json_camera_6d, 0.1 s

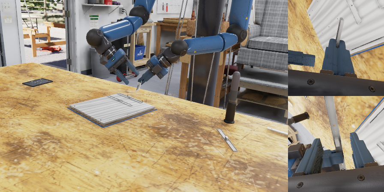R -54 -81 1179, 67 72 19, -74 62 26, 50. L -11 -69 1246, -74 62 26, 67 72 19, 3. Base. Camera 1244, 5 -95 -32
{"right": {"position": [-0.054, -0.081, 1.179], "rotation": [-0.073, 0.314, -0.947, -0.743, 0.616, 0.261], "gripper": 0.050}, "left": {"position": [-0.011, -0.069, 1.246], "rotation": [0.070, -0.313, 0.947, 0.672, 0.717, 0.187], "gripper": 0.003}, "base": [0.000, 0.000, 0.000]}

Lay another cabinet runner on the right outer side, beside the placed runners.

{"right": {"position": [-0.054, -0.081, 1.179], "rotation": [-0.073, 0.314, -0.947, -0.743, 0.616, 0.261], "gripper": 0.022}, "left": {"position": [-0.011, -0.069, 1.246], "rotation": [0.070, -0.312, 0.947, 0.672, 0.717, 0.187], "gripper": 0.000}, "base": [0.000, 0.000, 0.000]}
